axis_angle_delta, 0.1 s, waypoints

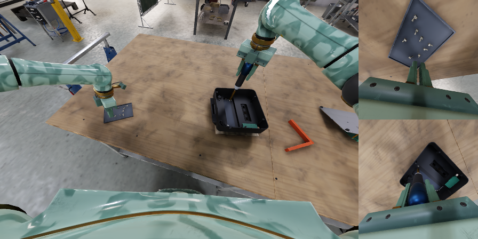R 614 -255 194, 0 0 -100, -61 -79 0, 35. L 488 362 39, -19 22 -96, -76 -65 0, 8. Base. Head 3 58. Camera 164 3 530, 53 2 -85, 5 -100 0

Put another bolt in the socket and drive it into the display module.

right position: 0.0 0.0 0.2; rotation: -0.54 0.69 -0.48 0.7; gripper: 2.5
left position: 0.0 0.0 0.0; gripper: 0.9
base: 0.0 0.1 0.1
head: -0.6 -0.3
